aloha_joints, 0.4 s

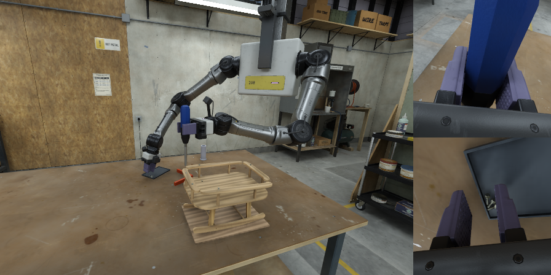R joints 24 53 -59 66 52 -44 -67, 444 -515 44, 21 -12 -97, -98 5 -21, 28. L joints 33 0 -54 82 -42 -32 -115, 615 -121 371, 90 -43 -2, -43 -90 0, 32. Torso joints 540. Base. Camera 1154 319 519, -82 -51 -25, -54 84 3
[0.579, 0.003, -0.940, 1.440, -0.727, -0.557, -2.000, 0.34, 0.421, 0.918, -1.029, 1.154, 0.904, -0.760, -1.161, 0.30, 0.540, 0.000, 0.000, 0.000]

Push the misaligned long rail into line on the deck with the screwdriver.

[0.602, 0.047, -0.955, 1.512, -0.647, -0.602, -2.042, 0.21, 0.422, 0.917, -1.028, 1.153, 0.904, -0.760, -1.160, 0.30, 0.540, 0.000, 0.000, 0.000]
